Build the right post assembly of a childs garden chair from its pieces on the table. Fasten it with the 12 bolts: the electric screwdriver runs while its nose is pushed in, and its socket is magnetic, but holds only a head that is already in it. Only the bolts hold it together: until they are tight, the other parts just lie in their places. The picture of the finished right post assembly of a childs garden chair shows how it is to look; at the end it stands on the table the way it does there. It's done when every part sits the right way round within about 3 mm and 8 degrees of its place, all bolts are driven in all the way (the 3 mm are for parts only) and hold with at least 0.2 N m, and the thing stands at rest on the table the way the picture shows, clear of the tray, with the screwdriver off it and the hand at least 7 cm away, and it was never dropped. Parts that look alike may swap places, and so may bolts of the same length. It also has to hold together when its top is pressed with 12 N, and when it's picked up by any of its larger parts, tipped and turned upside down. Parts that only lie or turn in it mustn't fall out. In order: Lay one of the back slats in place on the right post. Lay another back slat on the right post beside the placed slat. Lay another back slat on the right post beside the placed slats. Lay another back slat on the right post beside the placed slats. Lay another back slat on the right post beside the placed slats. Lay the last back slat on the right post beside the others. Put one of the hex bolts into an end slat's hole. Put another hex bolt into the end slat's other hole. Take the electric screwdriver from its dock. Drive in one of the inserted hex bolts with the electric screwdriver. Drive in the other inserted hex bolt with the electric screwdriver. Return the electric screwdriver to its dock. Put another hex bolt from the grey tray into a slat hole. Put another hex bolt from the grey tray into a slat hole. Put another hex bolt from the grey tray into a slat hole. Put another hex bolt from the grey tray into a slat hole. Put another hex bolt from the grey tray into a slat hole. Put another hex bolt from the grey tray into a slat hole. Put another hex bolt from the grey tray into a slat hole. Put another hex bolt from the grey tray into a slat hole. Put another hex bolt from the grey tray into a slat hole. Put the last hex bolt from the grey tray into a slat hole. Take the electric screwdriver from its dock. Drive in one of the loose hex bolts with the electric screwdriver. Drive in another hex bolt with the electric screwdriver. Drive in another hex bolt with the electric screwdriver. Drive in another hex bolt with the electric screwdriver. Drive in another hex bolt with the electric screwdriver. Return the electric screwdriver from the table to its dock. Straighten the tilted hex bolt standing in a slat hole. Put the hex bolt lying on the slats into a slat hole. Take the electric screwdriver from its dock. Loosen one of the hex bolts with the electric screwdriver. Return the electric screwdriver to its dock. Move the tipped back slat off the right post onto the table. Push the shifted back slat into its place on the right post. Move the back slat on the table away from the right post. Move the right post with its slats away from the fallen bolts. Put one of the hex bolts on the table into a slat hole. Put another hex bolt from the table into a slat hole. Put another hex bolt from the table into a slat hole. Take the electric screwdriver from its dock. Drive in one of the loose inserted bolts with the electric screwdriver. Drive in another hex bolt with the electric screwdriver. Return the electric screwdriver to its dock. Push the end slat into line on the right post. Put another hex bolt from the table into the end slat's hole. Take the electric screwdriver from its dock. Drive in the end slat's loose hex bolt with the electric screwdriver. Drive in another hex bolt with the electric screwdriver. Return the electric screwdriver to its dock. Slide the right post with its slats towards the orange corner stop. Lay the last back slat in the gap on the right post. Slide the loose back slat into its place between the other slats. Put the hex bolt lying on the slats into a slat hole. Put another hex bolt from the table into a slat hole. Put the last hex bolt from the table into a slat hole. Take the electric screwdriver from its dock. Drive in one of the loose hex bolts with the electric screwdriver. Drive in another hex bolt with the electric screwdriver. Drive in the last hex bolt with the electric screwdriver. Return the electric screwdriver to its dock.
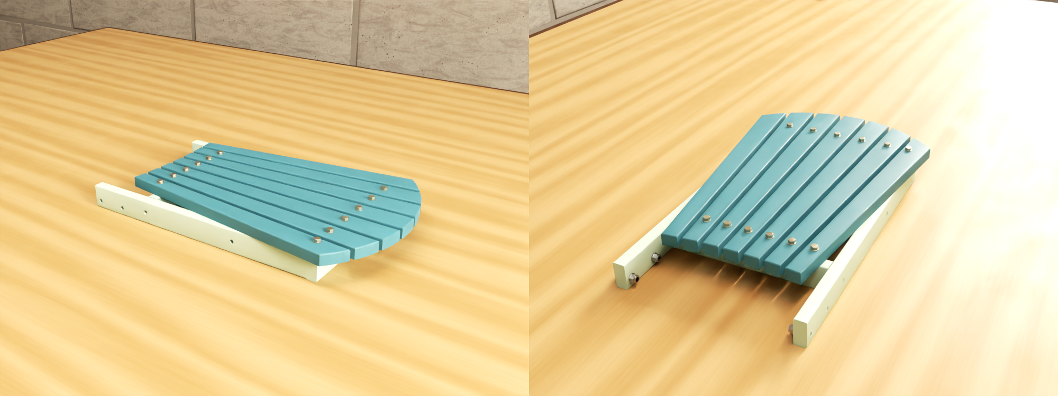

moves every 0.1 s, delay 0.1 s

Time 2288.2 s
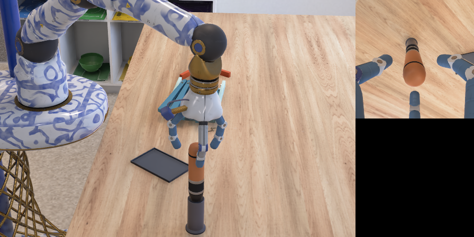C529 R512675525493600502490497599073t500456647i539522647m461523647e452596570

R500525501t500505500i495498500m504497500
R500521501t500501500i499500500m501499500
R501518501t500507499i491495498m509495498
R500513501t500516496i481489494m520489494
R500510500t500522493i474484489m527485489
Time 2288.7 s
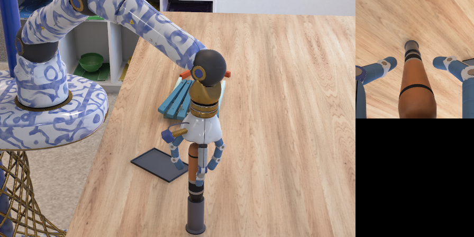C529 R512686526493600502490497599061t500462647i533519646m466519646e453599569

R499505500t500496501i505503502m495503502
R500502500t500488503i514507505m486508505
Rt500487503i515509505m483509505
Rt500495501i507504501m493504501
Ri501501500m499501500
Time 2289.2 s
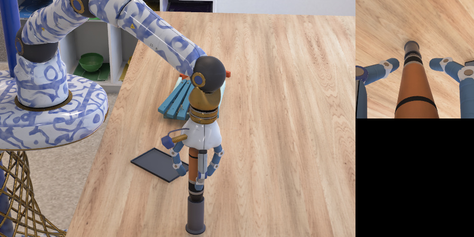C529 R512689526493600502490497599057t500463646i532518647m469518647e453600568

Rt500501500
hold
R500501500t500501500i499499500
R500502500
R500503500
R500502500
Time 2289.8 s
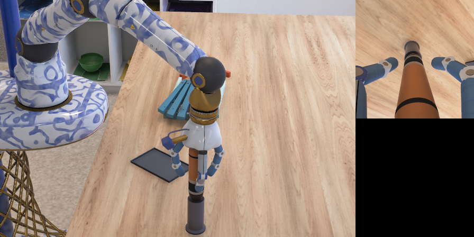C529 R512690526493600502490497599059t500463647i532519647m467519647e453600568

R500502500
R500502500
R500503500
R500503500
hold
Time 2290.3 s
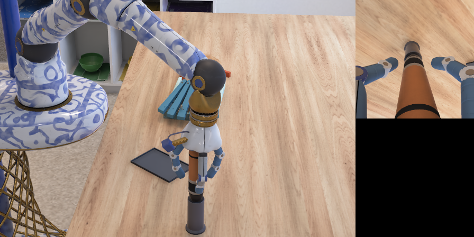C529 R512691526493600502490497599059t500463647i532519647m467519647e454600568

R500503501
hold
R500499500
hold
hold
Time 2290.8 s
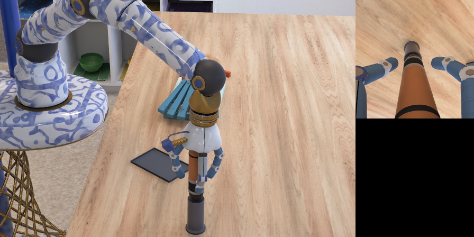C529 R512691526493600502490497599059t500463647i532519647m467519647e454600568

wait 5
R500501500
R500502500
R500503500t500506500i495497500m505497500
Rt500511500i490494500m510494500
Rt500512500i489494500m510494500
Rt500511500i490494500m511494500
Rt500506498i492496497m507496497
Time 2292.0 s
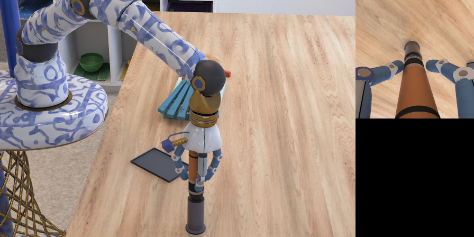C529 R512691526493600502490497599037t500474647i523513647m476514647e454600568

Rt500513494i484491491m515491492
R500502501t500521489i475485484m522487485
Rt500522488i474484483m523487485
Rt500522489m522487486
hold
hold
hold
hold
Rm521487487
hold
Ri475484483
hold
hold
hold
hold
Ri475483483
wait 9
Rm521487488
hold
Ri476482483
hold
hold
hold
hold
Rm520487487
hold
hold
hold
hold
hold
hold
hold
Rm520487488
hold
hold
hold
hold
Ri476482483
R500500501
R500492501
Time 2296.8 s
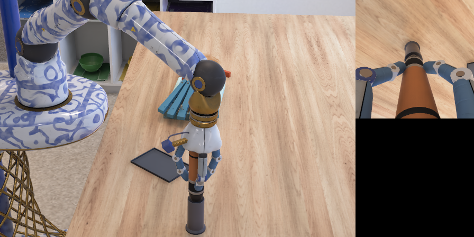C529 R512691526493600502490498599029t500476646i520511646m482510645e454600568

R500482501
R500471500t500522489
R500464499
R500464500
R500466501i476481483
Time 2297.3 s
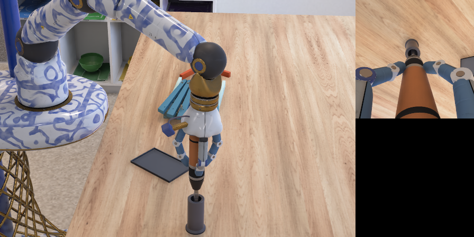C529 R512680526493600502490498599029t500476646i520511646m482510645e452597570

R500471501
R500474500
R500479500
R500483500
R500489500
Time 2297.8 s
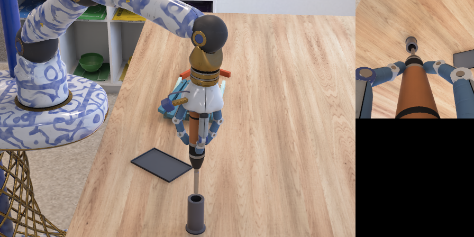C529 R512666526493600502490497599029t500476646i520511646m482510645e451594572

hold
hold
Rm519488488
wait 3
Rt500522488 B499502500
B498510500
Ri476481482 B495520500
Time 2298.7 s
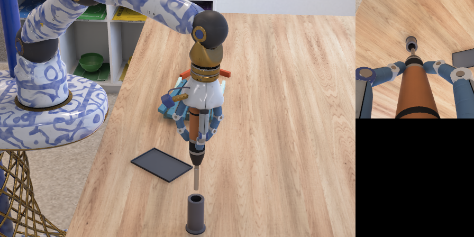C529 R512665526493600502490497599029t500476646i520511646m482510645e451594572

B492530500
B490538500
B489543500
Rm519488489 B488546500
B488547500
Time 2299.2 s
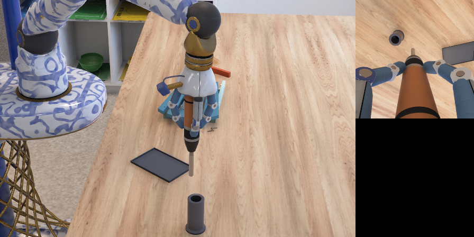C529 R509665545493600502490497599029t500476646i520511646m482510645e447594594

B488546500
B489541500
B491533500
B494523500
Rt501523488 B497512500
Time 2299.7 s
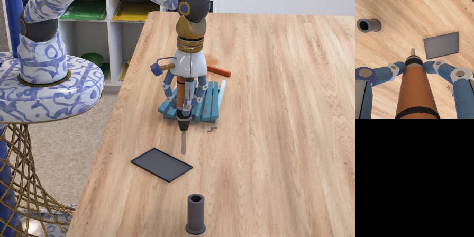C529 R505665565493600502490497599029t500476646i520511646m482510645e444594611

hold
hold
Rm518488489
hold
hold
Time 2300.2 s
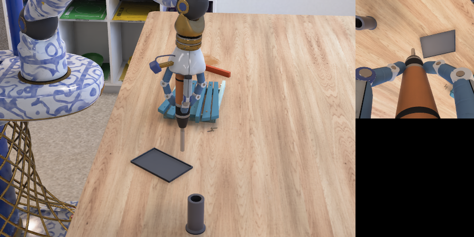C529 R504665568493600502490497599029t500476646i520511646m482510645e443594614

Rt501523488
Rt501523488
Rt501523488
Rt501523488i475481482
Rt501523488
Rt501523488
Rt501523488
R500498506500505500500t501523488
R500499515499513500500t501523488
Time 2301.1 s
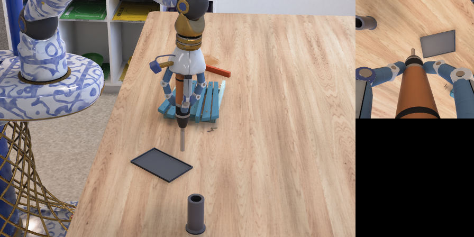C529 R504665568493600502491497600029t500476646i520511646m482510645e443594614

R501499526499522499500t501523488
R501499535499529499500t501523488
R500498539499534500500t501523488
R501498542499535500500t501523488
R502498542499536499500t501523488
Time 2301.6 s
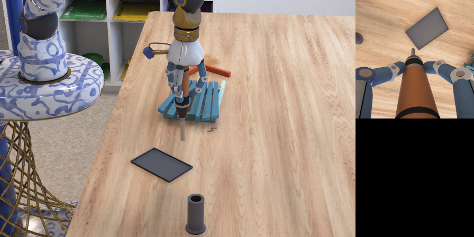C529 R504666586496600503543500590029t500476646i520511646m482510645e440583626

R501498541500536499500t501523488
R501498541500536500500t501523488
R501499542501536500500t501523488
R502499543501536499500t501523488
R502499542501536500500t501523488m517488490
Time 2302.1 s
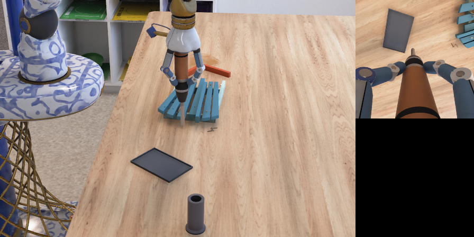C529 R504666607500600504589499546029t500476646i520511646m482510645e435574639

R502499542501537500500t501523488
R502499542501537500500t501523488
R501499541502536500500t501523488
R502499542502536500500t501523488
R502499542502536499500t501523488
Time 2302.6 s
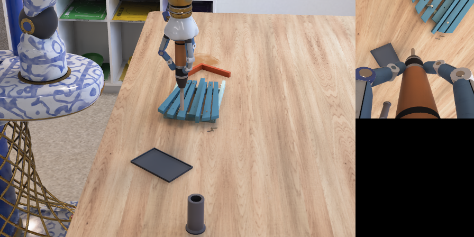C529 R504666627502600505599498488029t500476646i520511646m482510645e432571648

R502500542502536499500t501523488
R501502540503532500500t501523488i475480481
R502507536503525500500t501523488
R502513529502517500500t501523488
R501516523t501523488
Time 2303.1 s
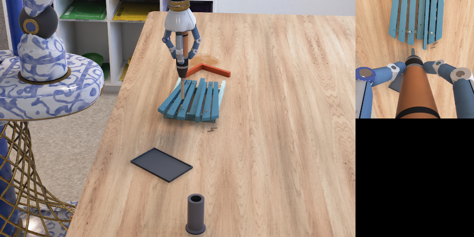C529 R504669647506600506578499438029t500476646i520511646m482510645e429568656

R500516517t501523488
R500514513t501523488
R500510508t501523488
Rt501523488m517489490
Rt501523488
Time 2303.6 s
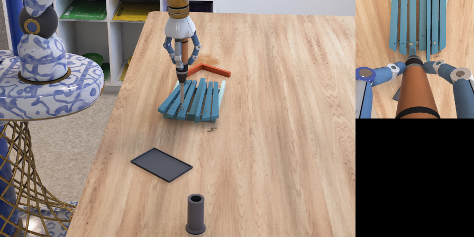C529 R504677655505600506576500435029t500476646i520511646m482510645e432569658

Rt501523488
Rt501523488
Rt501523488
Rt501523488
Rt501523488
Rt501523488
Rt501523488
Rt501523488
Rt501523488
Rt501523488
Rt501523488
Rt501523488
Rt501523488
Rt501523488
Rt501523488
Rt501523488
Rt501523488
Rt501523488
Rt501523488
Rt501523488
Rt501523488m517490491
Rt501523488
Rt501523488
Rt501523488
Rt501523488
Rt501523488
Rt501523488
Rt501523488
Rt501523488
Rt501523488
Rt501523488
Rt501523488
Rt501523488
Rt501523488
Rt501523488
Rt501523488
Rt501523488m516489491
Rt501523488
Rt501523488
Rt501523488
Rt501523488
Rt501523488
Rt501523488
Rt501523488
Rt501523488
Rt501523488i475480480
Rt501523488m516490491
Rt501524488
Rt501524488
Rt501524488
Rt501523488
Rt501523488
Rt501524488
Rt501524488
Rt501524487
Rt501524487
Rt501524487
Rt501523488
Rt501523488i475479480
Rt501523488
Rt501523488
Rt501523488
Rt501523488
Rt501523488
Rt501523488
Rt501523488
Rt501523488
Rt501523488
Rt501523488
Rt501523488
Rt501523488
Rt501523488
Rt501523488
Rt501523488
Rt501523488
Rt501523488
Rt501523488
Rt501523488
Rt501523488
Rt501523488
R500499503t501523488
